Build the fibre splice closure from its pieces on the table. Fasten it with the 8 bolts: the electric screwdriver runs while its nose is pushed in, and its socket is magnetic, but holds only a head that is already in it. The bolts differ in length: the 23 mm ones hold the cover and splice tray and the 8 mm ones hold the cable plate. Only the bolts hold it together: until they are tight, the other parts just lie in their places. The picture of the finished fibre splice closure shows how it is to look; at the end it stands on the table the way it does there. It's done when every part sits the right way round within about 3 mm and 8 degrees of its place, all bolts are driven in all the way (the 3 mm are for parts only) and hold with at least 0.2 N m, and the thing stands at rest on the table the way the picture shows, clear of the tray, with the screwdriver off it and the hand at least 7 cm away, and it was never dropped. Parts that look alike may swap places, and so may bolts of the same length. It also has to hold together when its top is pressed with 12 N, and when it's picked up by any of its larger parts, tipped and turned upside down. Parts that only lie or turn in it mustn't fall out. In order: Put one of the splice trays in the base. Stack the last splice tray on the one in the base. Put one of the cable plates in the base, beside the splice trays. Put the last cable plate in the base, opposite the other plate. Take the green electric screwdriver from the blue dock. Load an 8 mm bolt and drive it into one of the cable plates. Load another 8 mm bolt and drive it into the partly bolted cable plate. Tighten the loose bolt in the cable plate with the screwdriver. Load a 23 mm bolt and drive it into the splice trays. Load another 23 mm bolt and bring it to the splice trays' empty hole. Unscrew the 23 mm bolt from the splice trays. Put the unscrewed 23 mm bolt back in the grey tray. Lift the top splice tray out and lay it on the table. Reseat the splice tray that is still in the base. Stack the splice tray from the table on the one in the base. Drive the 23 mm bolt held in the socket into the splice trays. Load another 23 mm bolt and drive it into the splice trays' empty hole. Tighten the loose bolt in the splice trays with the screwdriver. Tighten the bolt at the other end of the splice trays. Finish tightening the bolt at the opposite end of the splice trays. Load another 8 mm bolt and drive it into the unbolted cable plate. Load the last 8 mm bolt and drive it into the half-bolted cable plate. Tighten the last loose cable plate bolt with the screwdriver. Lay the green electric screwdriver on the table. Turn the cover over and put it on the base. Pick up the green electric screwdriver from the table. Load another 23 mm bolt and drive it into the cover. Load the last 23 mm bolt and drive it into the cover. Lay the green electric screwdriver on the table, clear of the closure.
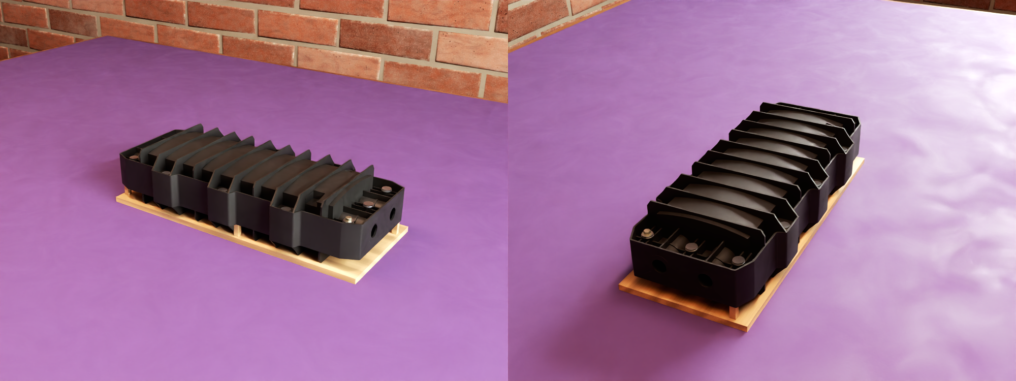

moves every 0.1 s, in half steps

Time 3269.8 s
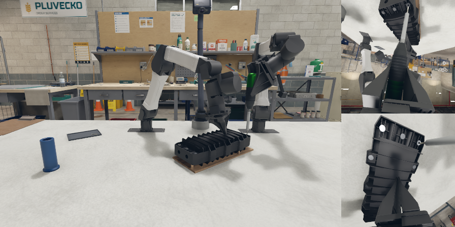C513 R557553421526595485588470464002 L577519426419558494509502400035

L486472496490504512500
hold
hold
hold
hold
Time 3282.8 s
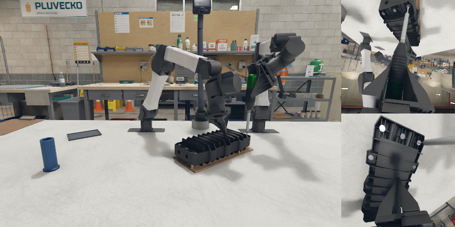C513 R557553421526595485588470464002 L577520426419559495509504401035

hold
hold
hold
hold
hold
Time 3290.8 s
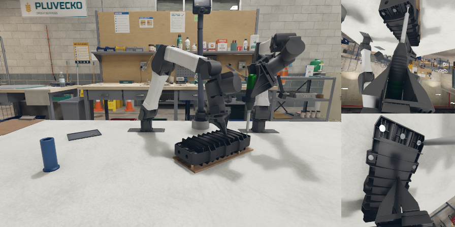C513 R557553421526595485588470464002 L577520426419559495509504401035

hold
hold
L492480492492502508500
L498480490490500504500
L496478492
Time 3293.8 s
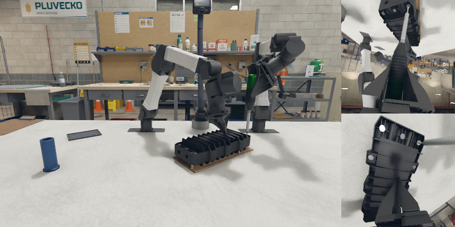C513 R557553421526595485588470464002 L577520426419559495509504400035

hold
hold
hold
hold
hold
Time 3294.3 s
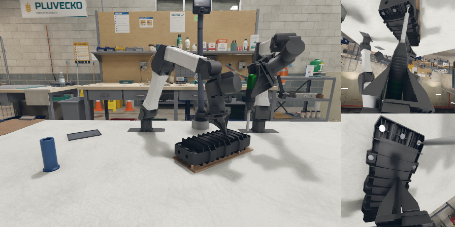C513 R557553421526595485588470464002 L577520426419559495509504400035

hold
hold
hold
hold
hold
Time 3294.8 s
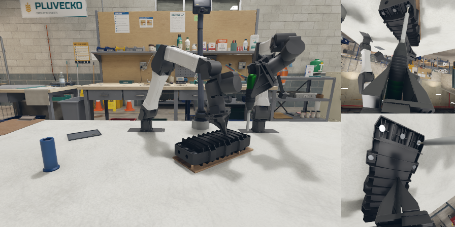C513 R557553421526595485588470464002 L577520426419559495509504400035

hold
hold
hold
hold
hold
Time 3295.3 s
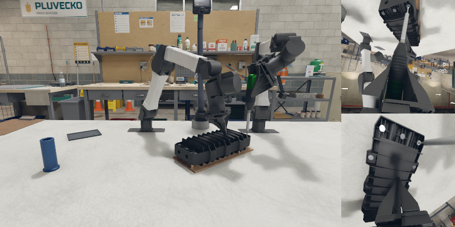C513 R557553421526595485588470464002 L577520426419559495509504400035

hold
hold
hold
hold
hold
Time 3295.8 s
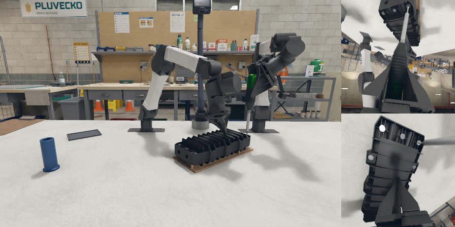C513 R557553421526595485588470464002 L577520426419559495509504400035

hold
hold
hold
hold
hold
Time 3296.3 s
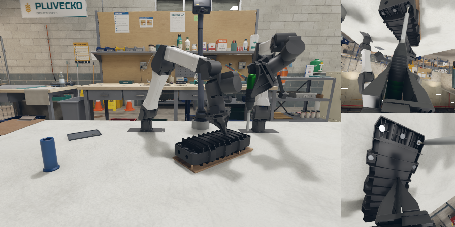C513 R557553421526595485588470464002 L577520426419559495509504400035

hold
hold
hold
hold
hold
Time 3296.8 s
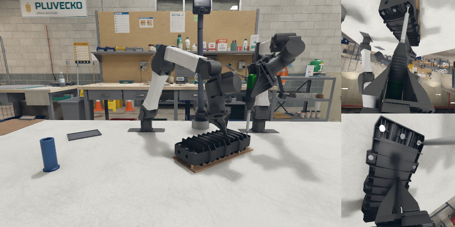C513 R557553421526595485588470464002 L577520426419559495509504400035

hold
hold
hold
hold
hold
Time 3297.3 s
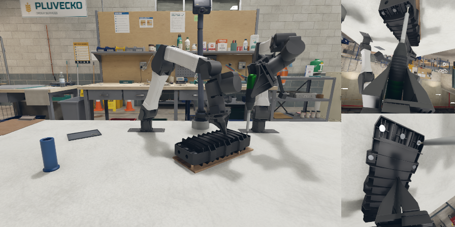C513 R557553421526595485588470464002 L577520426419559495509504400035

hold
hold
hold
hold
hold
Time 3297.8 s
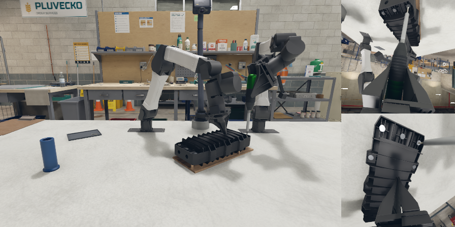C513 R557553421526595485588470464002 L577520426419559495509504400035

hold
hold
hold
hold
hold
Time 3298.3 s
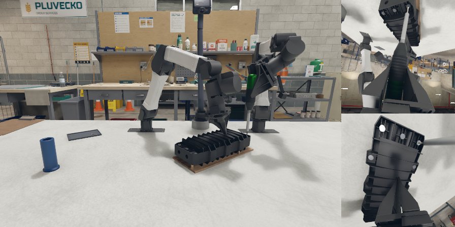C513 R557553421526595485588470464002 L577520426419559495509504400035

hold
hold
hold
hold
hold
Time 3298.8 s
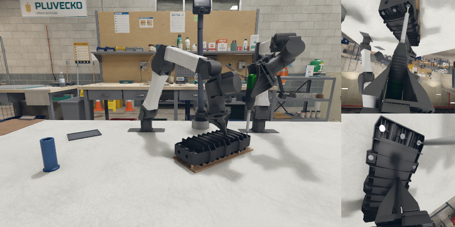C513 R557553421526595485588470464002 L577520426419559495509504400035

hold
hold
hold
hold
hold
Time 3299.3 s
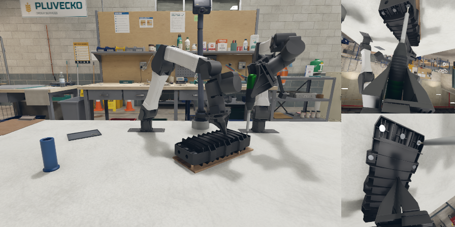C513 R557553421526595485588470464002 L577520426419559495509504400035

hold
hold
hold
hold
hold
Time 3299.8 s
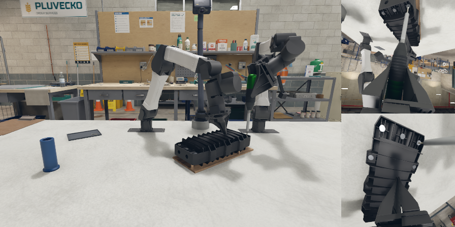C513 R557553421526595485588470464002 L577520426419559495509504400035

hold
hold
hold
hold
hold
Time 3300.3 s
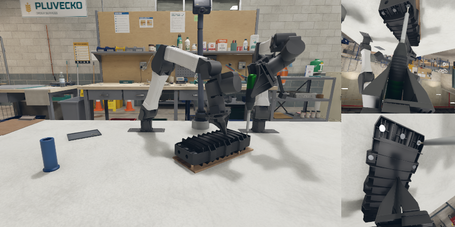C513 R557553421526595485588470464002 L577520426419559495509504400035

hold
hold
hold
hold
hold
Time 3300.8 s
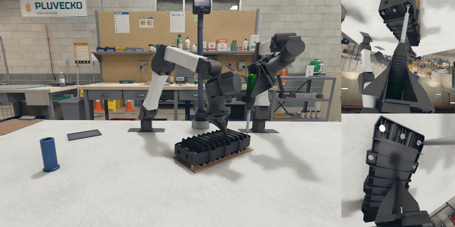C513 R557553421526595485588470464002 L577520426419559495509504400035

hold
hold
hold
hold
hold
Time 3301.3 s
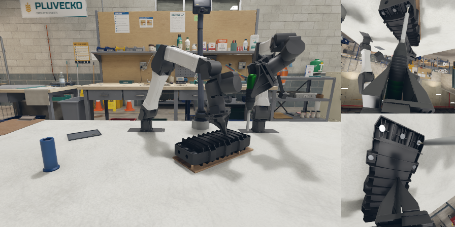C513 R557553421526595485588470464002 L577520426419559495509504400035

hold
L490474494
L496478492490500504500
L498480490490500502500
L494476492490502506500
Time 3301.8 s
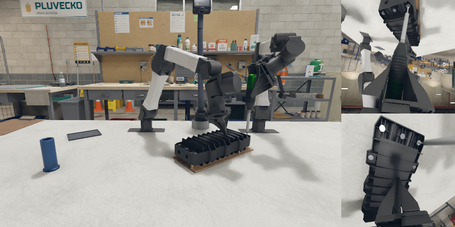C513 R557553421526595485588470464002 L577520426419559494509504401035

L490474496490502508500
L490472496490504510500
hold
hold
hold
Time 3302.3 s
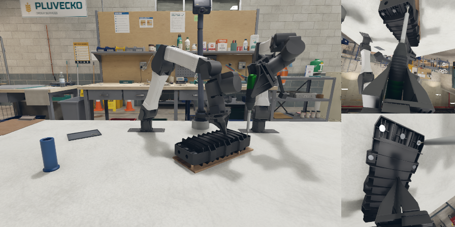C513 R557553421526595485588470464002 L577520425419559494510503401035

L488472496
hold
hold
hold
hold
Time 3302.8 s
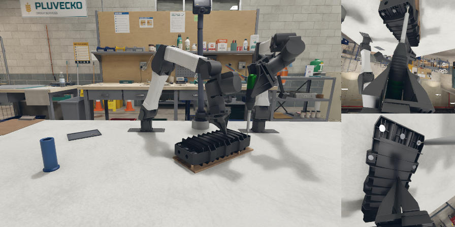C513 R557553421526595485588470464002 L577520426419559494509503401035

hold
hold
hold
hold
hold
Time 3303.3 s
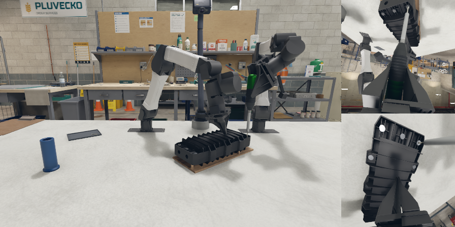C513 R557553421526595485588470464002 L577520426419559494509503401035

hold
hold
hold
hold
hold
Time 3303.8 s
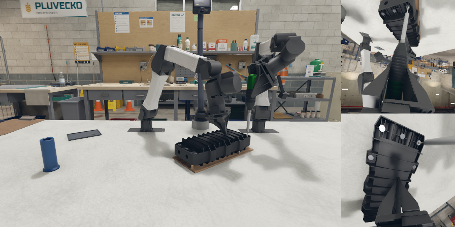C513 R557553421526595485588470464002 L577520426419559494509503401035

hold
hold
hold
hold
hold
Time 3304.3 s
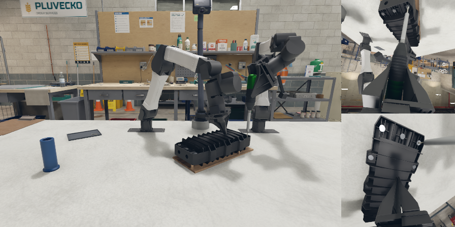C513 R557553421526595485588470464002 L577520426419559494509503401035

hold
hold
hold
hold
hold
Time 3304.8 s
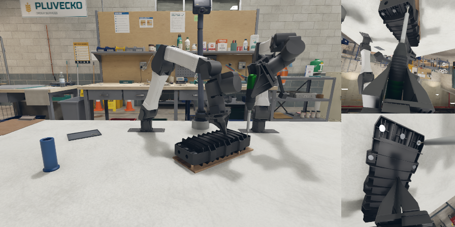C513 R557553421526595485588470464002 L577520426419559494509503401035

hold
hold
hold
hold
hold
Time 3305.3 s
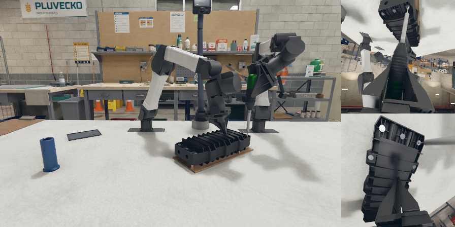C513 R557553421526595485588470464002 L577520426419559494509503401035

hold
hold
hold
hold
hold
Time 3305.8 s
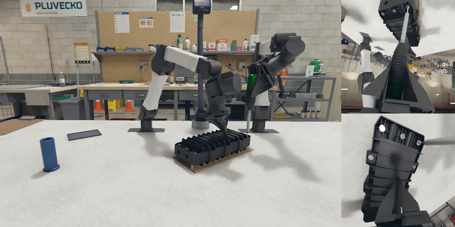C513 R557553421526595485588470464002 L577520426419559494509503401035

hold
hold
hold
hold
hold
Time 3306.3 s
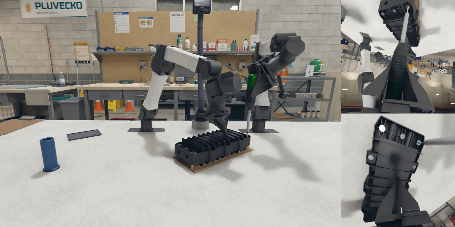C513 R557553421526595485588470464002 L577520426419559494509503401035

hold
hold
hold
hold
hold
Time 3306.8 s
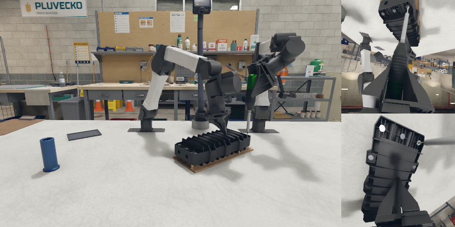C513 R557553421526595485588470464002 L577520426419559494509503401035

hold
hold
hold
hold
hold
